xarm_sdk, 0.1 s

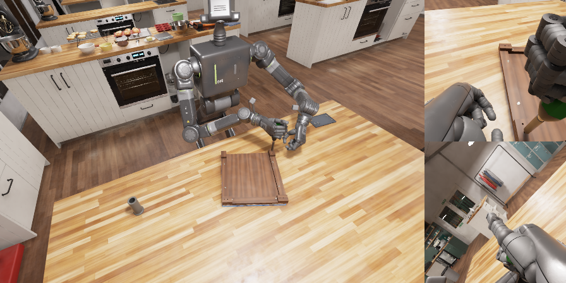R 462 135 219, 38 92 -2, 92 -38 -2, 0, tips 65 95 80, 22 47 75, 5 46 75, -12 44 75, -30 51 78. L 466 129 80, -30 -57 -77, -95 24 19, 5, tips 18 -33 107, 18 -61 108, 7 -44 74, -10 -40 66, -21 -39 60. Base. Camera 1013 -469 850, -68 25 -69, 41 91 -7
right.set_servo_cartesian([462.2, 135.0, 219.1, -137.8, -88.3, 25.3])
right.set_gripper_position(0)
right.move_thumb(65.2, 95.4, 79.7)
right.move_index(21.9, 46.5, 75.0)
right.move_middle(4.8, 45.8, 75.4)
right.move_ring(-11.8, 43.8, 75.1)
right.move_little(-29.6, 50.7, 77.6)
left.set_servo_cartesian([465.8, 129.4, 80.3, 166.0, -37.8, -95.4])
left.set_gripper_position(44)
left.move_thumb(17.5, -32.6, 106.7)
left.move_index(17.9, -61.5, 107.7)
left.move_middle(6.6, -43.7, 74.3)
left.move_ring(-9.6, -40.1, 66.3)
left.move_little(-21.5, -39.4, 59.6)
base.move(0.0, 0.0, 0.0)

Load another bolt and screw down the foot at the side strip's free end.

right.set_servo_cartesian([462.4, 135.2, 213.5, -144.2, -88.1, 31.7])
right.move_thumb(63.9, 95.6, 80.0)
right.move_index(22.2, 46.7, 72.1)
right.move_middle(4.8, 46.2, 72.6)
right.move_ring(-11.8, 43.5, 72.7)
right.move_little(-29.6, 50.5, 77.1)
left.set_servo_cartesian([465.7, 129.3, 80.4, 165.9, -37.7, -95.4])
left.set_gripper_position(42)
left.move_thumb(17.6, -32.1, 105.8)
left.move_index(17.7, -61.3, 107.5)
left.move_middle(6.6, -43.8, 74.5)
left.move_ring(-9.6, -40.3, 65.7)
left.move_little(-21.4, -39.4, 59.7)
